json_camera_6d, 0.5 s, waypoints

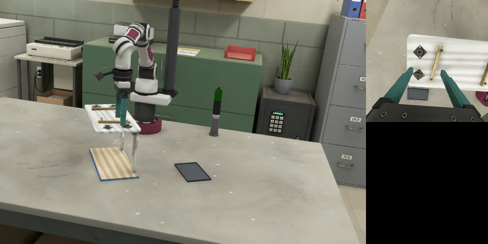R -218 -14 1398, -10 94 33, -35 -34 87, 73. Camera 669, 9 -94 -32
{"arm": {"position": [-0.218, -0.014, 1.398], "rotation": [-0.933, 0.030, -0.358, -0.346, -0.339, 0.875], "gripper": 0.073}}

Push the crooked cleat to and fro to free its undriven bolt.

{"arm": {"position": [-0.219, -0.010, 1.399], "rotation": [-0.933, 0.030, -0.358, -0.346, -0.339, 0.875], "gripper": 0.062}}
